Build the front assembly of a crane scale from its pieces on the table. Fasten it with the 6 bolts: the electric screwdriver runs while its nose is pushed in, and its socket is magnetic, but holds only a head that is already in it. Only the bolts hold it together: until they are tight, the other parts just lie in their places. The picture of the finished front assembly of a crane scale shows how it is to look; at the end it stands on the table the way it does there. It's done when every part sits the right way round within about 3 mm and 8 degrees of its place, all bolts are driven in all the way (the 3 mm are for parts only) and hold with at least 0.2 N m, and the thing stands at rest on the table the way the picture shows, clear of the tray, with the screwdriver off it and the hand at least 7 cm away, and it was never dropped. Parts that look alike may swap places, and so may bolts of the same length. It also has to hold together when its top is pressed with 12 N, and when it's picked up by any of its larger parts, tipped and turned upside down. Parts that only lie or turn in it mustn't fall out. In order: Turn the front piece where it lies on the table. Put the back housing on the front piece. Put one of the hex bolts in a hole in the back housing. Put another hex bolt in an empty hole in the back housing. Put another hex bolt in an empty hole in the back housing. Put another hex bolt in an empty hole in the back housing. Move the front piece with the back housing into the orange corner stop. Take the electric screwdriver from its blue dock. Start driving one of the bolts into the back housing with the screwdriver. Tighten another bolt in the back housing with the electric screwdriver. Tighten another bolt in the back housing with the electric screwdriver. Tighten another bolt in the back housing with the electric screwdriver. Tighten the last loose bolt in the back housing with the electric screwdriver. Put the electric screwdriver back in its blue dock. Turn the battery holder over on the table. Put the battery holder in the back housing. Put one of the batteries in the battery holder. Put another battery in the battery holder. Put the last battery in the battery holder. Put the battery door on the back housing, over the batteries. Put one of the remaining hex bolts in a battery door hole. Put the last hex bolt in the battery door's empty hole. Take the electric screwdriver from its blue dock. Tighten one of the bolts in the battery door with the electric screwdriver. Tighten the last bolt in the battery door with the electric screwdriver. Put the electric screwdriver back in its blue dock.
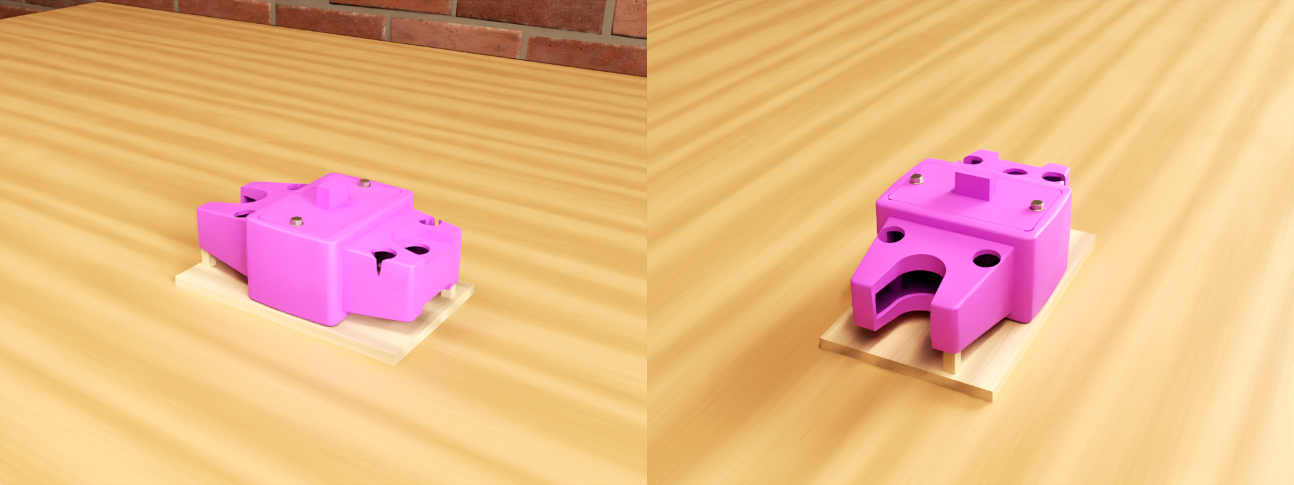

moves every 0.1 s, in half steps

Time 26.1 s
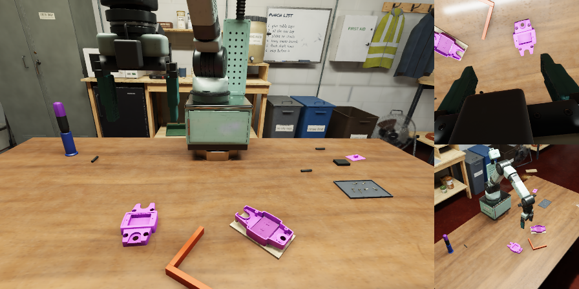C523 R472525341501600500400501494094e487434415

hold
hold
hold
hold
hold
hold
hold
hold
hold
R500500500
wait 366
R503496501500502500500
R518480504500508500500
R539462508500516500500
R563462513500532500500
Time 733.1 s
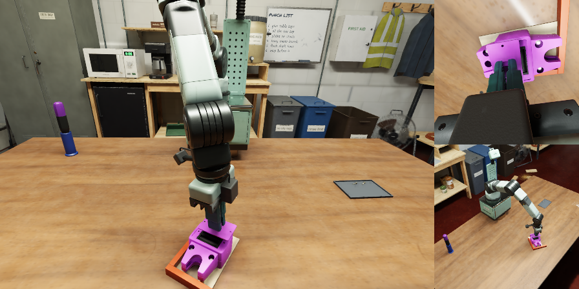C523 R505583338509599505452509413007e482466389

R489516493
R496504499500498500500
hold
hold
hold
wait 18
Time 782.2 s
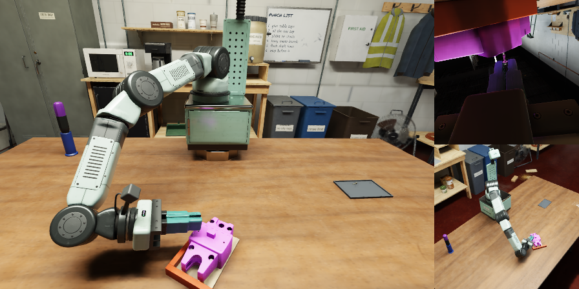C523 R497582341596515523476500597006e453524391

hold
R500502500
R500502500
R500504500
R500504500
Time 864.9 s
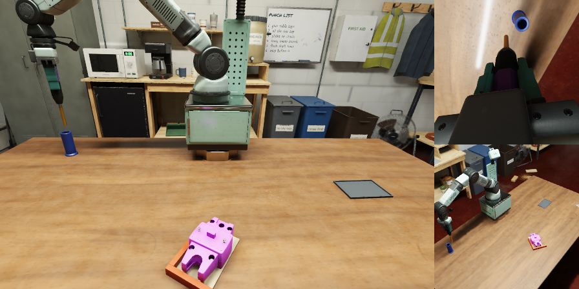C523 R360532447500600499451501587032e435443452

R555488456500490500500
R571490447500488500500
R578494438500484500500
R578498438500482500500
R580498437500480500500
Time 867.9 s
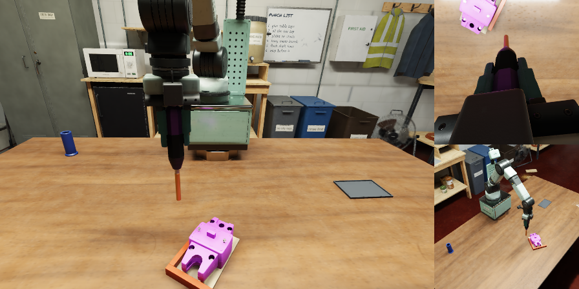C523 R486541349500600500403500475032e486434416

R570526449499484498500
R551528456499488498500
R533532466498492501500
R522534478498494501500
R511526488
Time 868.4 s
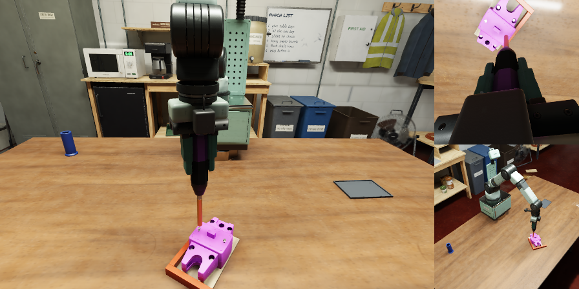C523 R497549340500600500406500466032e491442406

hold
hold
hold
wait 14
R499500503
R497500505
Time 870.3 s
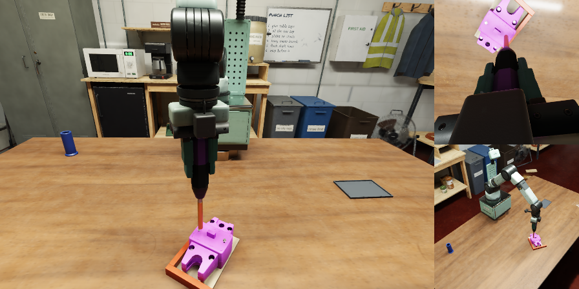C523 R497550339501600500406500466032e491443405

R496500508
R496500508
R496502508
R497504503
R498504501
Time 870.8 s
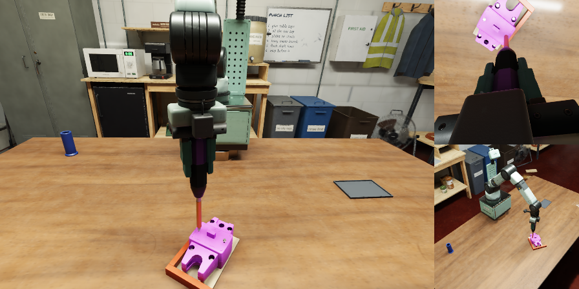C523 R496551341501600500406500467032e490442405

Re492504496
R500502500
R500504500
R500506500
R500498500
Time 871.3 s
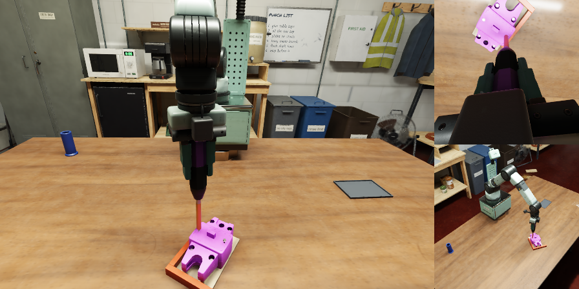C523 R496552341501600500406500467032e490443405

hold
hold
hold
hold
hold
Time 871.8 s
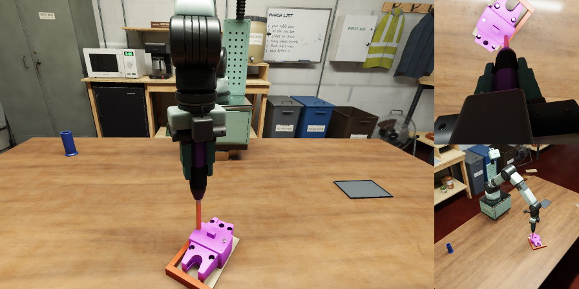C523 R496552341500600500406500467032e490443405

hold
hold
R500502500
R500506500
R500508500
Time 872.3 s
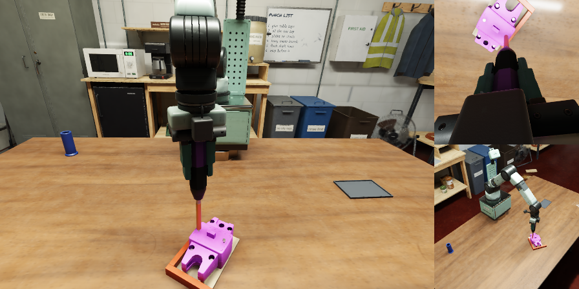C523 R496553341501600500406500467032e490443405

hold
hold
R501506502
hold
hold
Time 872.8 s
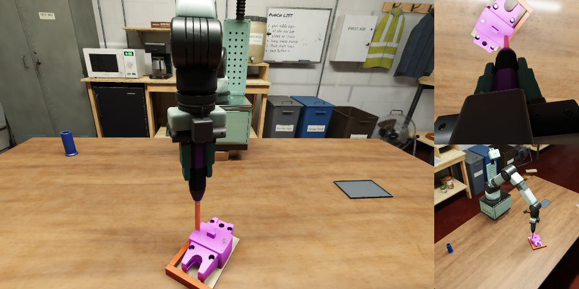C523 R495553341499600499406499467032e490443405

R503508501
hold
R503506501
hold
hold
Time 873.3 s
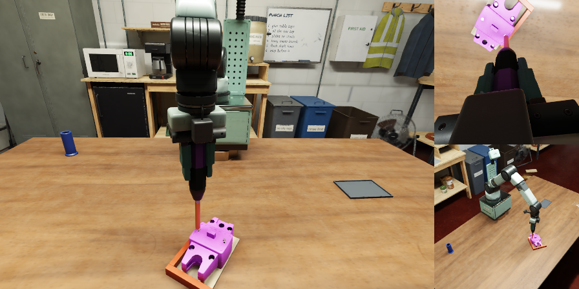C523 R495553341499600501406500467032e490443404

hold
hold
R502506499
hold
hold
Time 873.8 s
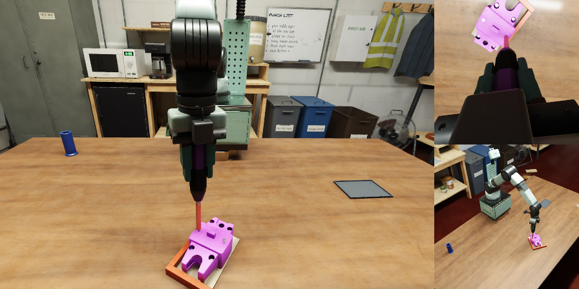C523 R496553341500600500406500467032e490443404

R500506500
hold
hold
R502508499
hold
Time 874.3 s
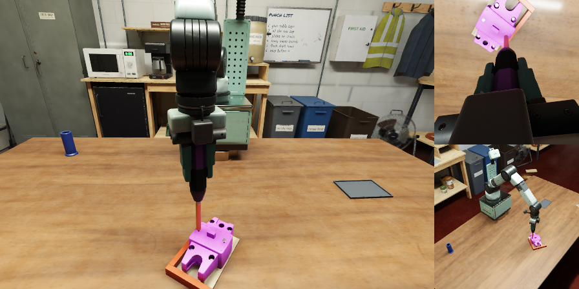C523 R496554341500600500406500467032e490444404

R500506500
hold
hold
R502506499
hold
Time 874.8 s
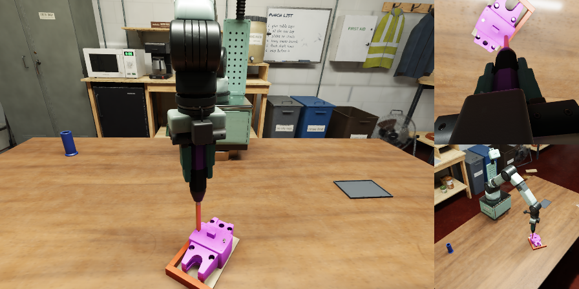C523 R496554341500600500406500467032e490444404

hold
R500506500
hold
hold
Re514500497
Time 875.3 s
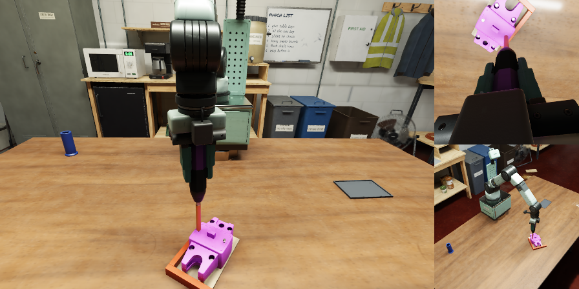C523 R496554341500600500406500467032e490444404

hold
R502506499
hold
hold
hold
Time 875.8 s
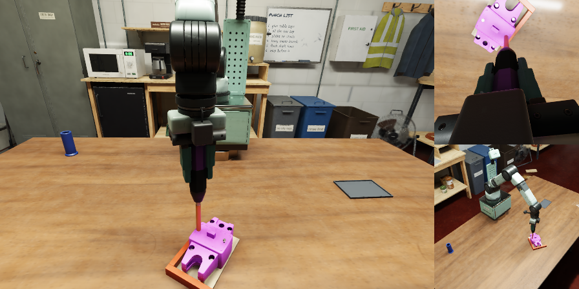C523 R496554341500600500406500466032e492444404

hold
hold
hold
R502506499
hold
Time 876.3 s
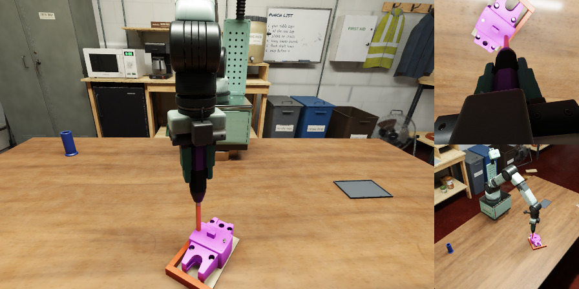C523 R496554341500600500406500467032e492444404

hold
R500506500
hold
hold
hold
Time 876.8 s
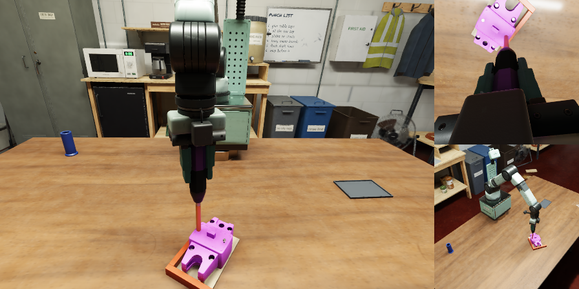C523 R496554341500600500406500466032e491444404

hold
R502506499
R502508499
hold
hold
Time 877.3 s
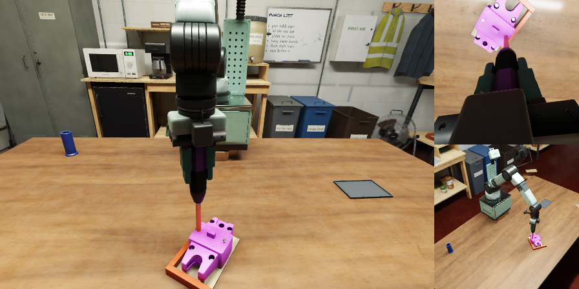C523 R496555341500600500406500466032e492444404

hold
R500508500
hold
hold
R502508499
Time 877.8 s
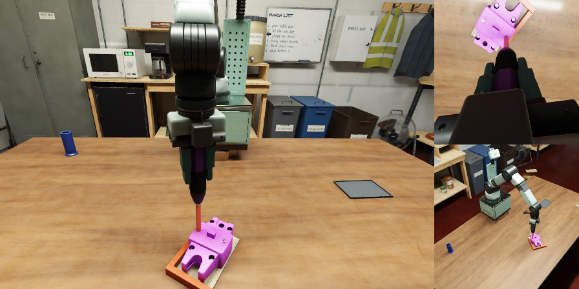C523 R496555341500600500406500466032e491444404

hold
hold
hold
hold
R500508500
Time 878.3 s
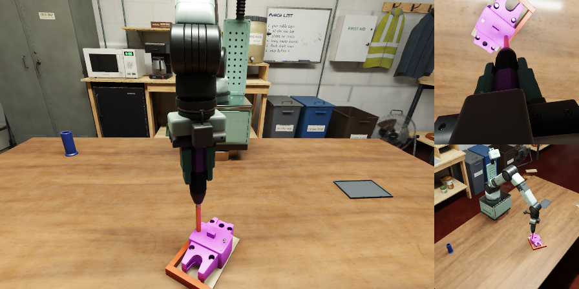C523 R496555341500600500406500466032e492444404

hold
R500508500
R502508499
hold
hold
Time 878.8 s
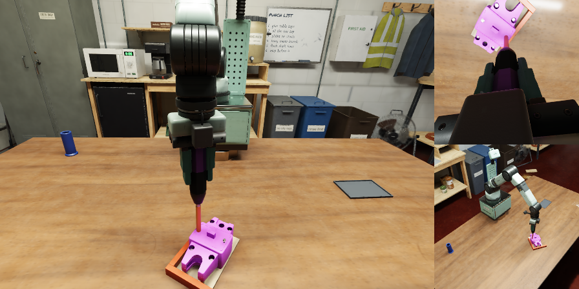C523 R496555341500600500406500466032e492444403

hold
hold
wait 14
R500504500
R501498497
R508496493502500506500
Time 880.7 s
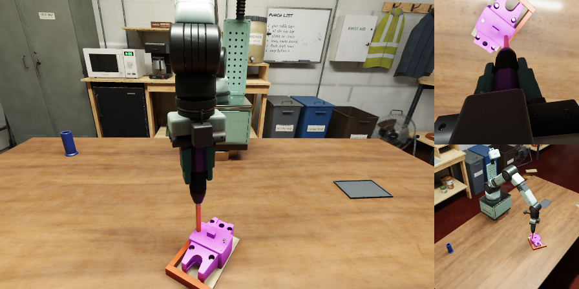C523 R496555341500600500406500466032e492444404

R520498489507500515500
R525502487509500520500
R525504485508500518500
R525506485508500518500
R525508487508500518500
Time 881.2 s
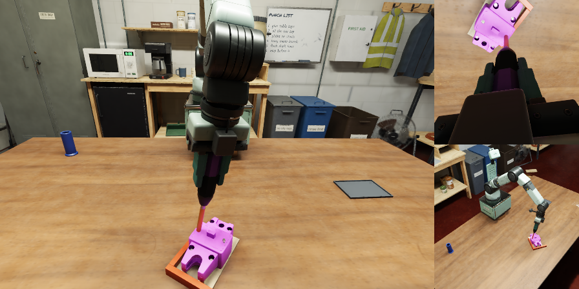C523 R501555338485599508407489466032e503450398

R527510487509500520500
R527512485509500520500
R525514485510500518500
R523514488510500518500
R521514489508498518500
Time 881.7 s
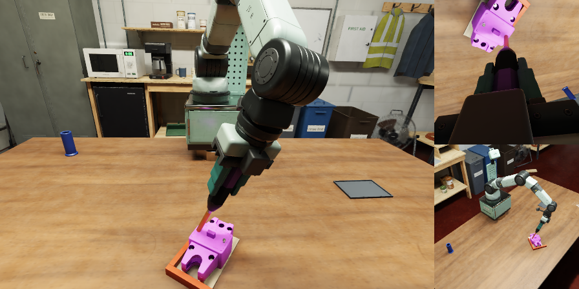C523 R508557334464591520411473464032e516462392

R520514489508498516500
R514508491506500511500
R505500496
R501492497500500500500
R500486500
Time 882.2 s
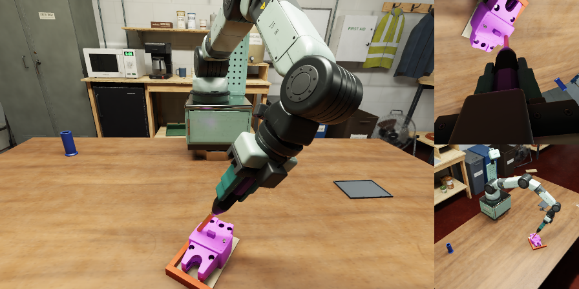C523 R511558333456587523414467462032e521469389

R502488499
hold
R500498500
hold
hold
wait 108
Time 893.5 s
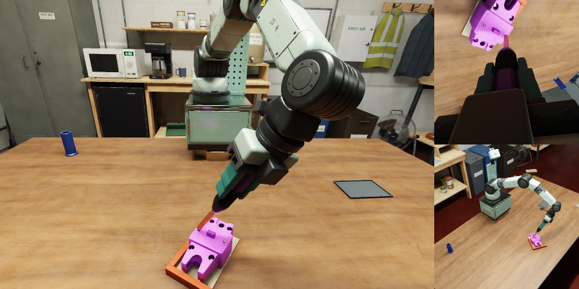C523 R511557333456587524414467462032e521468390

R500484500496498495500
R500464500492496484500
R497454499485492469500
R497456497478492454500
R497470497477494451500
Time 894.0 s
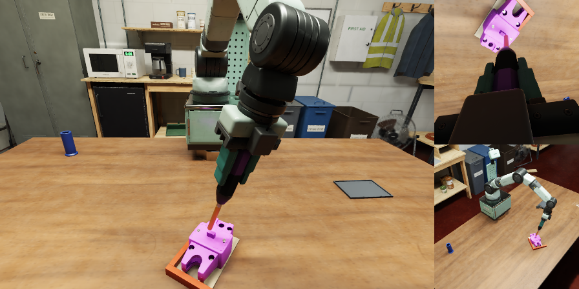C523 R511548332479597510409485461032e512455396

R496486495478496454500
R501506496485496469500
R501514496491498480500
R503514497497500491500
hold
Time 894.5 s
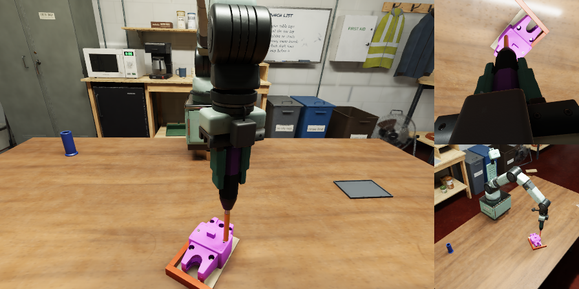C523 R511550331500600500408500460032e499448400

R502500499
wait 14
R499498503
R498500507
R497502509
R497502509
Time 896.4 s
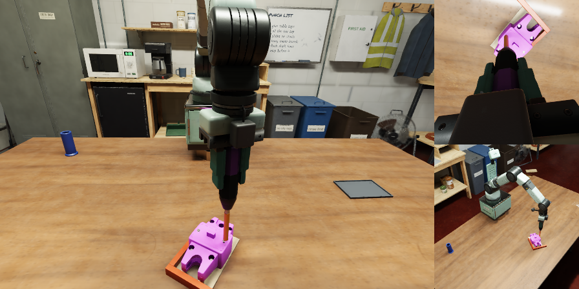C523 R510551332500600500408500460032e499448400

R496502508
R497502505
R499504503
R500504500
R500504500
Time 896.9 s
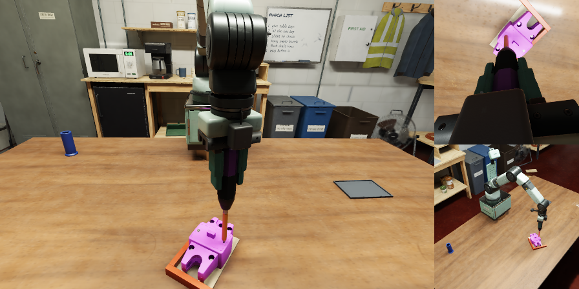C523 R510552334500600500408500460032e499448400

R500502500
R500502500
R500504500
R500498500
hold
hold
